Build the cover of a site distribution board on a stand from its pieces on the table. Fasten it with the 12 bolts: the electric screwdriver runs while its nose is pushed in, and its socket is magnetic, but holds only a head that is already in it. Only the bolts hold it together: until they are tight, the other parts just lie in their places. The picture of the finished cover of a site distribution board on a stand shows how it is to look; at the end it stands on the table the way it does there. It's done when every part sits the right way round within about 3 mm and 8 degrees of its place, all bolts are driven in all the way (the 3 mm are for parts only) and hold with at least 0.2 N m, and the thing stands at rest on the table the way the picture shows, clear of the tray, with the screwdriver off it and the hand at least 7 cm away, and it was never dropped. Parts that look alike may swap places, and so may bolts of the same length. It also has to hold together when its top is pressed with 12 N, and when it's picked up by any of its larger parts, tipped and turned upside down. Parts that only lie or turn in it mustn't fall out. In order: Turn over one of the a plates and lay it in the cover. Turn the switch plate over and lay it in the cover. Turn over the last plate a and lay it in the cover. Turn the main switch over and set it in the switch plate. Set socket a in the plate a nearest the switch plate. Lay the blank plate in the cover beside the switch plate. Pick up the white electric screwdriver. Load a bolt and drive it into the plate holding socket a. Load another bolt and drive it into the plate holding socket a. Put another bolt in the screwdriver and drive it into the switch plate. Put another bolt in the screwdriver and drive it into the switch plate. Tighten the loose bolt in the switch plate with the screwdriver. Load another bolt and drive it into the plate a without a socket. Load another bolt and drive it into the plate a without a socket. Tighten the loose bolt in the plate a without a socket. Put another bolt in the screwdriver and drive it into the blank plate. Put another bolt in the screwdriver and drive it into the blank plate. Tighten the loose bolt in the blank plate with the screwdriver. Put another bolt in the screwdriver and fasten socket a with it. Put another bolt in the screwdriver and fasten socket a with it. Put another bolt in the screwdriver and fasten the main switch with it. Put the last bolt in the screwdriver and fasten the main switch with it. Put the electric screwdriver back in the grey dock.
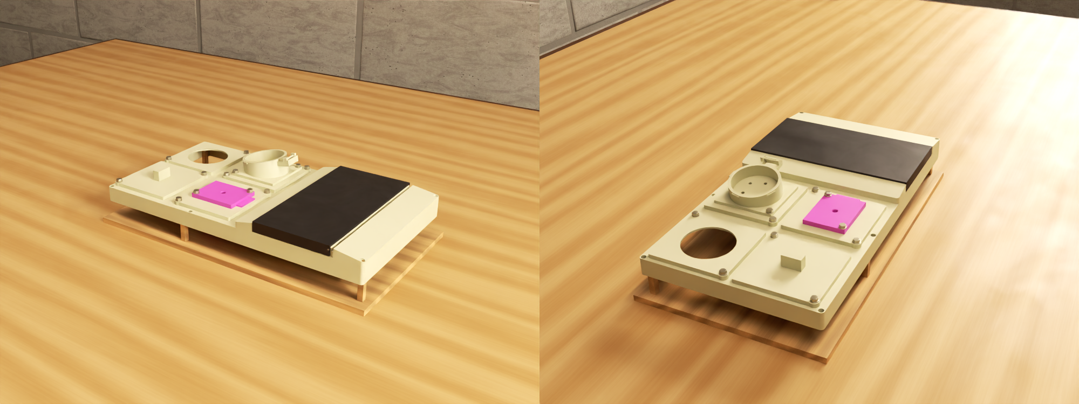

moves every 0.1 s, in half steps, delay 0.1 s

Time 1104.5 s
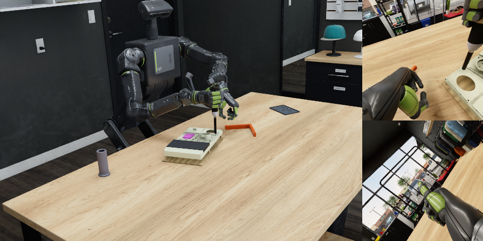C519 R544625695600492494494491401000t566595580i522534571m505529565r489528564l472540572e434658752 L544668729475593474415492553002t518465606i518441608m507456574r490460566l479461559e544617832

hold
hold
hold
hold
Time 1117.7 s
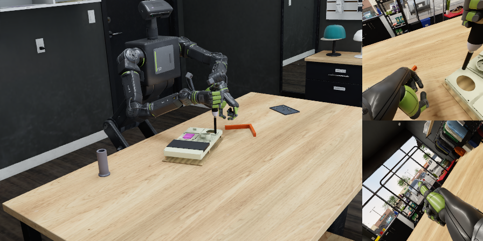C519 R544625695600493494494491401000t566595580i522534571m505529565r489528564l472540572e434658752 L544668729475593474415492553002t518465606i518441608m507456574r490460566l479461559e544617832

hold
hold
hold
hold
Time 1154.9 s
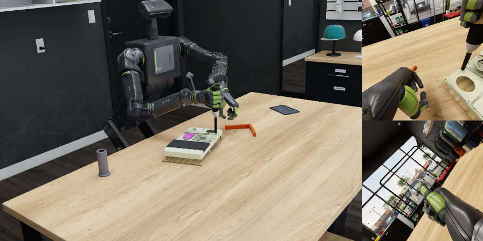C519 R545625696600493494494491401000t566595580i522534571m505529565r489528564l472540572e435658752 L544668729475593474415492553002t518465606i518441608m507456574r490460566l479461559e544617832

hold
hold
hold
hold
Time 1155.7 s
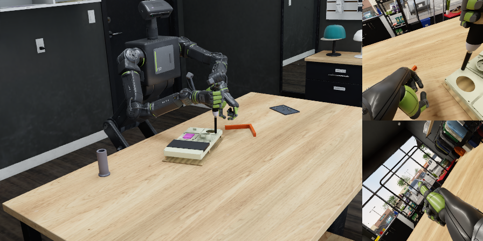C519 R545625696600493494494491401000t566595580i522534571m505529565r489528564l472540572e435658752 L544668729475593474415492553002t518465606i518441608m507456574r490460566l479461559e544617832

hold
hold
hold
hold
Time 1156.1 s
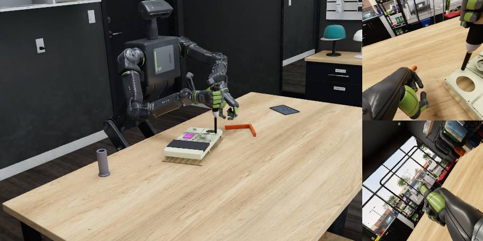C519 R545625696600493494494491401000t566595580i522534571m505529565r489528564l472540572e435658752 L544668729475593474415492553002t518465606i518441608m507456574r490460566l479461559e544617832

hold
hold
hold
hold
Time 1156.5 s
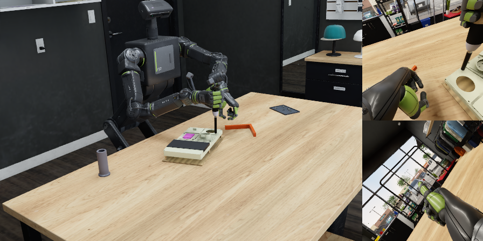C519 R545625696600493494494491401000t566595580i522534571m505529565r489528564l472540572e435658752 L544668729475593474415492553002t518465606i518441608m507456574r490460566l479461559e544617832

hold
hold
hold
hold
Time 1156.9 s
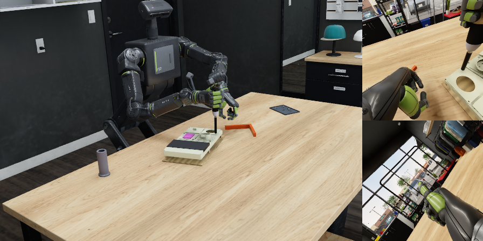C519 R545625696600493494494491401000t566595580i522534571m505529565r489528564l472540572e435658752 L544668729475593474415492553002t518465606i518441608m507456574r490460566l479461559e544617832

hold
hold
hold
hold
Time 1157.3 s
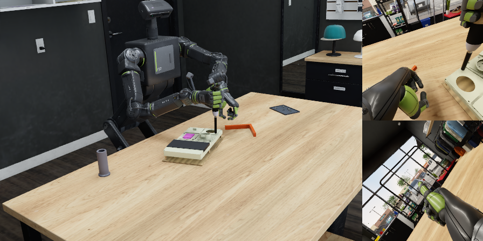C519 R545625696600493494494491401000t566595580i522534571m505529565r489528564l472540572e435658752 L544668729475593474415492553002t518465606i518441608m507456574r490460566l479461559e544617832

hold
hold
hold
hold
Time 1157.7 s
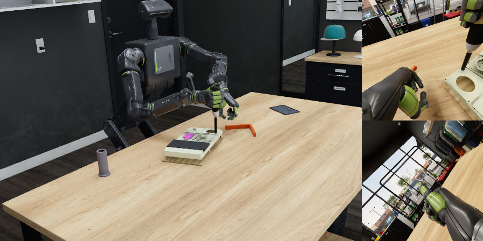C519 R545625696600493494494491401000t566595580i522534571m505529565r489528564l472540572e435658752 L544668729475593474415492553002t518465606i518441608m507456574r490460566l479461559e544617832

hold
hold
hold
hold
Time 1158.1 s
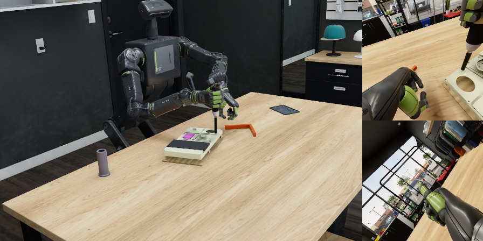C519 R545625696600493494494491401000t566595580i522534571m505529565r489528564l472540572e435658752 L544668729475593474415492553002t518465606i518441608m507456574r490460566l479461559e544617832

hold
hold
hold
hold
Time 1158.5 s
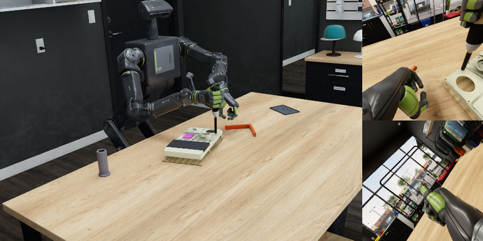C519 R545625696600493494494491401000t566595580i522534571m505529565r489528564l472540572e435658752 L544668729475593474415492553002t518465606i518441608m507456574r490460566l479461559e544617832

hold
hold
hold
hold
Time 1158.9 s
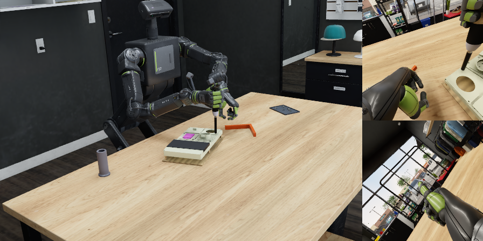C519 R545625696600493494494491401000t566595580i522534571m505529565r489528564l472540572e435658752 L544668729475593474415492553002t518465606i518441608m507456574r490460566l479461559e544617832

hold
hold
hold
hold
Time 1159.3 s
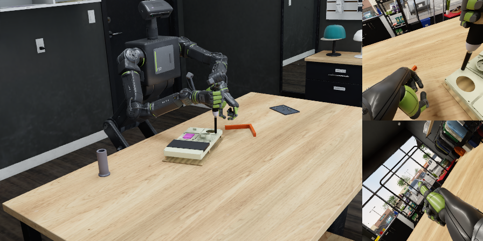C519 R545625696600493494494491401000t566595580i522534571m505529565r489528564l472540572e435658752 L544668729475593474415492553002t518465606i518441608m507456574r490460566l479461559e544617832

hold
hold
hold
hold
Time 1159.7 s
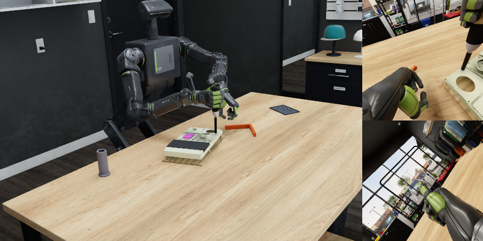C519 R545625696600493494494491401000t566595580i522534571m505529565r489528564l472540572e435658752 L544668729475593474415492553002t518465606i518441608m507456574r490460566l479461559e544617832

hold
hold
R501506502
R501504502
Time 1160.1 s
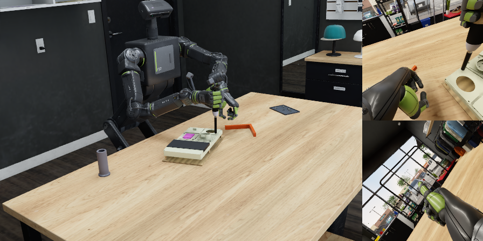C519 R545625696600493494494491401000t566595580i522534571m505529565r489528564l472540572e435658752 L544668729475593474415492553002t518465606i518441608m507456574r490460566l479461559e544617832

R499502503
hold
R498502501
R498500501
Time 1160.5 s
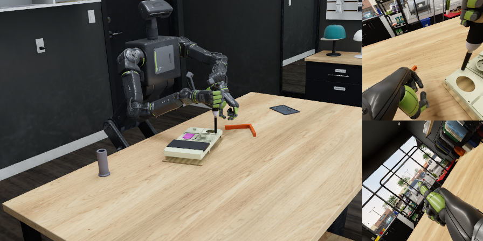C519 R545624696600493494494491401000t566595580i522534571m505529565r489528564l472540572e435658752 L544668729475593474415492553002t518465606i518441608m507456574r490460566l479461559e544617832

R498498501
R498498501
R498496501
R497494502
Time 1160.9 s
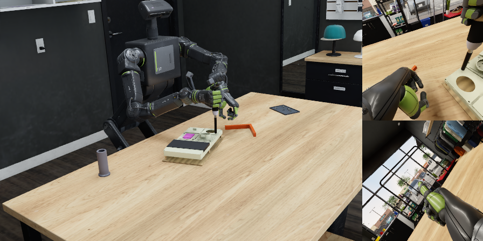C519 R544624695600492494493492401000t565595580i522534571m505529565r489528564l472540572e435658752 L544668729475593474415492553002t518465606i518441608m507456574r490460566l479461559e544617832

R497492502
R497490502r500502495
R498490504
R498492504
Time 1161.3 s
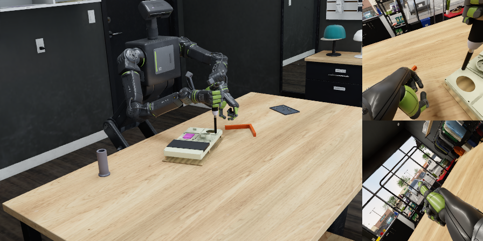C519 R544623695599492494493492401000t565595580i522534571m505529565r489528564l472540572e435658752 L544668729475593474415492553002t518465606i518441608m507456574r490460566l479461559e544617832

Rm500504493
hold
hold
hold
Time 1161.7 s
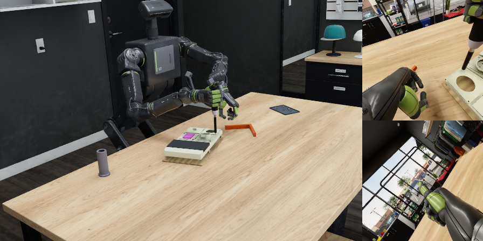C519 R544623695599491494493492401000t565595580i522534570m505529564r489528564l472540572e434658752 L544668729475593474415492553002t518465606i518441608m507456574r490460566l479461559e544617832

hold
hold
hold
hold
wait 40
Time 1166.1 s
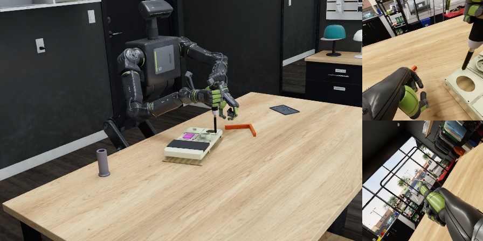C519 R544623695599491494493492401000t565595580i522534570m505529564r489528564l472540572e434658752 L544668729475593474415492553002t518465606i518441608m507456574r490460566l479461559e544617832

hold
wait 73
R500494504
R502494503
R504496502
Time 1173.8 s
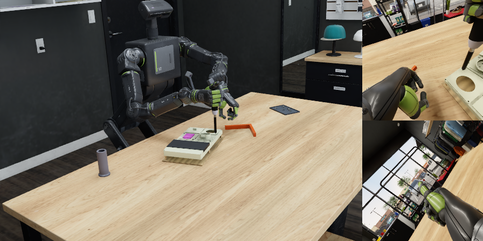C519 R544623695599491494493492401000t565595580i522534570m505529564r489528564l472540572e435658752 L544668729475593474415492553002t518465606i518441608m507456574r490460566l479461559e544617832

hold
R501496502
hold
R498496504
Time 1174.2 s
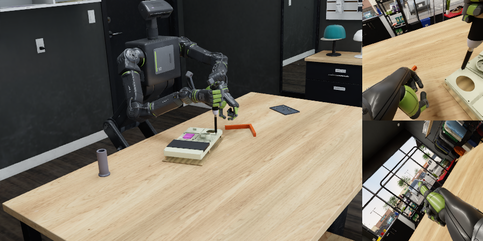C519 R544623695599491494493492401000t565595580i522534570m505529564r489528564l472540572e435658752 L544668729475593474415492553002t518465606i518441608m507456574r490460566l479461559e544617832

hold
R498498504
R499500503
hold
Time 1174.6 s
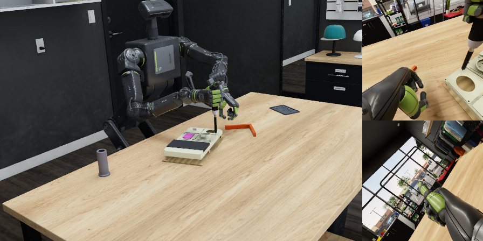C519 R544623695599491494493492401000t565595580i522534570m505529564r489528564l472540572e435658752 L544668729475593474415492553002t518465606i518441608m507456574r490460566l479461559e544617832

R499500503
hold
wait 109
R499494503
R501492502
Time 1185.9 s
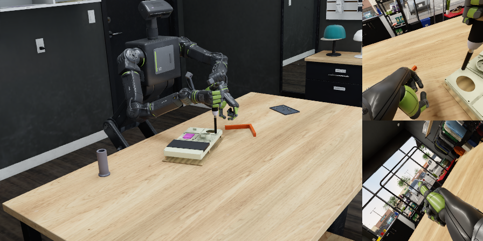C519 R544624695599491494493492401000t565595580i522534570m505529564r489528564l472540572e435658752 L544668729475593474415492553002t518465606i518441608m507456574r490460566l479461559e544617832

R502490503
R500492504
hold
R499498503
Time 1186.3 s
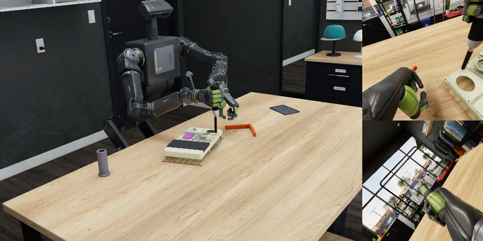C519 R544623695599491494493492401000t565595580i522534570m505529564r489528564l472540572e435658752 L544668729475593474415492553002t518465606i518441608m507456574r490460566l479461559e544617832

R499500503
R499502503
R499502503
R500500504
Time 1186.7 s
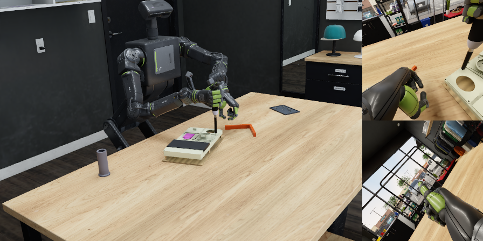C519 R544624695599491494493492401000t565595580i522534570m505529564r489528564l472540572e435658752 L544668729475593474415492553002t518465606i518441608m507456574r490460566l479461559e544617832

hold
hold
hold
hold
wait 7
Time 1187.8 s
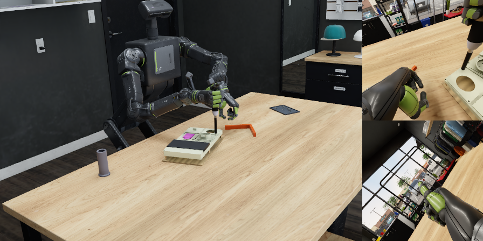C519 R544624695599492494493492401000t565595580i522534570m505529564r489528564l472540572e435658752 L544668729475593474415492553002t518465606i518441608m507456574r490460566l479461559e544617832

hold
hold
hold
hold
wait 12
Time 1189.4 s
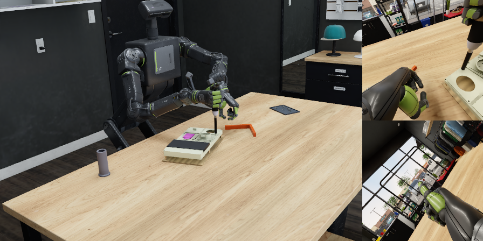C519 R544624695599492494493492401000t565595580i522534570m505529564r489528564l472540572e435658752 L544668729475593474415492553002t518465606i518441608m507456574r490460566l479461559e544617832

hold
hold
hold
hold
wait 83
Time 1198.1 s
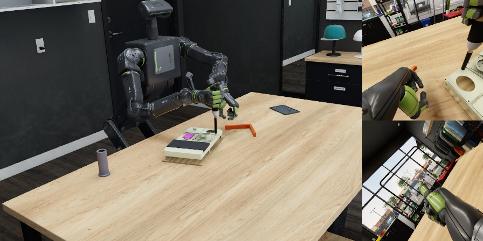C519 R544624695599492494493492401000t565595580i522534570m505529564r489528564l472540572e435658752 L544668729475593474415492553002t518465606i518441608m507456574r490460566l479461559e544617832

hold
hold
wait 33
L501498506
R499498503 L509496511e506492506
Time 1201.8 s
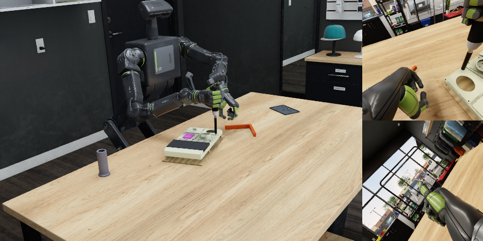C519 R544624695599492494493492401000t565595580i522534570m505529564r489528564l472540572e435658752 L544668729475593474415492553002t518465606i518441608m507456574r490460566l479461559e545617832

R499500503 L521496520501498497500
R499504503 L537498534502498496500
R500506504 L550504547502498496500
R501508502 L563504557504496495500
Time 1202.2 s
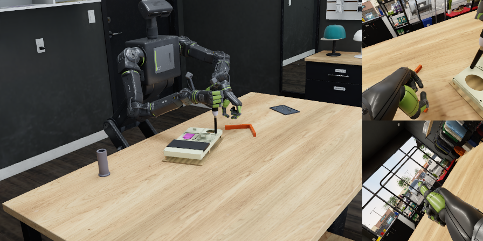C519 R544624695599492494493492401000t565595580i522534570m505529564r489528564l472540572e435658753 L552668736477594475414493551002t518465606i518441608m507456574r490460566l479461559e550616838

L572508564506494494500e542498549
L575508564506496494500
R498506501 L575504562504496495500
L578502562504496495500
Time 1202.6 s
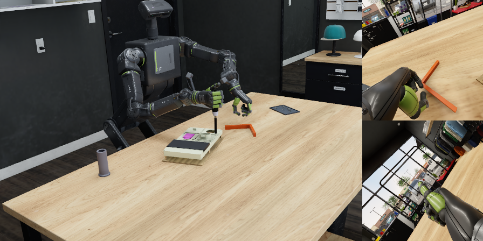C519 R544624695600492494494492401000t565595580i522534570m505529564r489528564l472540572e435658753 L568670749482596478412495548002t518465606i518441608m507456574r490460566l479461559e559616849

R499508503 L582506565506496494500e528494549
L584508568506494494500
R498506501 L584510568506494494500
L579512567506496494500
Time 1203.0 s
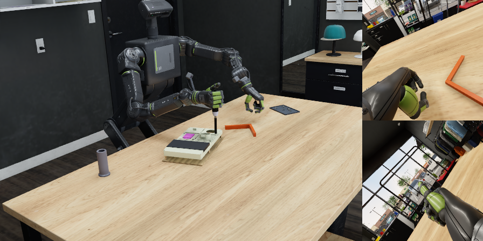C519 R544625695600492494494492401000t565595580i522534570m505529564r489528564l472540572e435658753 L587672764487597481410497544002t518465606i518441608m507456574r490460566l479461559e564615861

R498506501 L576508563506496494500e516494542
L575506564506494494500
L578502565505494492500
L576500566505496492500
